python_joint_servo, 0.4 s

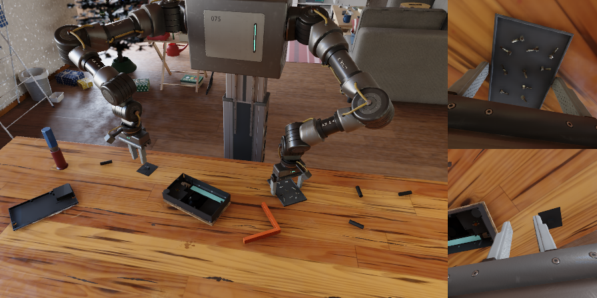R joints 88 38 -112 111 -69 -9 -3, 458 -269 153, 0 0 -100, -29 -96 0, 34. L joints 68 38 -121 116 -55 -34 17, 327 266 13, 0 1 -100, 58 -81 0, 103. Torso joints 822. Base. Camera 1221 291 892, -75 -23 -62, -28 96 -2
right.servo_j([1.538, 0.670, -1.949, 1.932, -1.198, -0.158, -0.047])
right.gripper.move(0.034)
left.servo_j([1.191, 0.662, -2.120, 2.019, -0.952, -0.596, 0.299])
left.gripper.move(0.103)
torso.move(0.822)
base.move(0.000, 0.000, 0.000)

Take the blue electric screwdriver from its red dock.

left.servo_j([1.189, 0.662, -2.120, 2.019, -0.951, -0.598, 0.298])
left.gripper.move(0.110)
base.move(0.000, 0.000, -0.001)
